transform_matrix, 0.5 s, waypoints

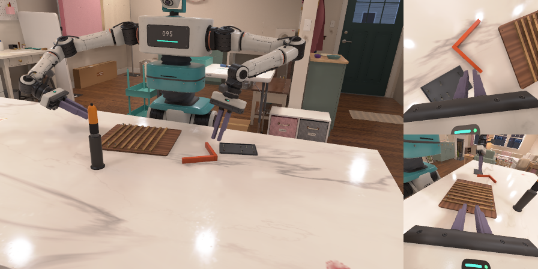R 450 -230 97, -22 87 -44, 97 24 0, 25. L 379 307 54, 18 -21 -96, -12 -97 19, 13. Base. Camera 1454 561 495, -89 -26 -37, -30 95 4
right matrix: -0.105 0.971 -0.216 0.450 0.426 0.240 0.872 -0.230 0.899 0.000 -0.439 0.097; gripper: 0.025
left matrix: 0.975 -0.124 0.182 0.379 -0.084 -0.974 -0.212 0.307 0.204 0.192 -0.960 0.054; gripper: 0.013
base: 0.000 0.000 0.000

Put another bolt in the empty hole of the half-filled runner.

right matrix: -0.105 0.971 -0.216 0.450 0.426 0.241 0.872 -0.230 0.898 0.000 -0.439 0.097
left matrix: 0.982 0.188 -0.031 0.336 0.188 -0.982 -0.007 0.400 -0.031 0.001 -1.000 0.033
